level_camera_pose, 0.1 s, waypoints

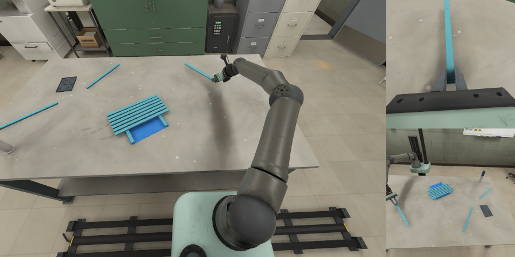R 139 614 825, -46 73 50, 73 0 68, 16. Base. Camera 670, 0 82 57, 100 0 0
R535654456454573550573500568016 B500500500

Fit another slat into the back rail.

R534647446462578550580501560000
